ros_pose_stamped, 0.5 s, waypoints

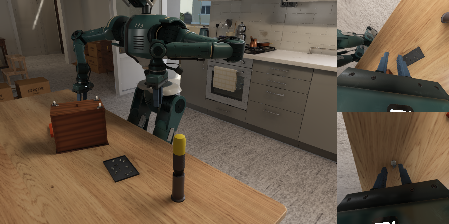R 308 -290 56, 9 -11 -99, 93 37 4, 32. L 279 381 231, 0 0 -100, 89 46 0, 24. Base. Camera 895 1104 577, -63 -68 -38, -73 68 1
right_pose: {position: {x: 0.3076, y: -0.2901, z: 0.0563}, orientation: {x: 0.559, y: 0.826, z: -0.021, w: 0.069}}
right_gripper: {position: 0.0322}
left_pose: {position: {x: 0.2788, y: 0.3810, z: 0.2313}, orientation: {x: 0.520, y: 0.854, z: -0.001, w: 0.000}}
left_gripper: {position: 0.0242}
base: {forward: 0.0000, left: 0.0000, turn_left: 0.000}

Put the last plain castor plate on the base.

right_pose: {position: {x: 0.3049, y: -0.2847, z: 0.0478}, orientation: {x: 0.286, y: 0.951, z: -0.067, w: 0.096}}
left_pose: {position: {x: 0.2788, y: 0.3811, z: 0.2312}, orientation: {x: 0.520, y: 0.854, z: -0.001, w: 0.000}}
base: {forward: 0.0000, left: 0.0001, turn_left: 0.000}
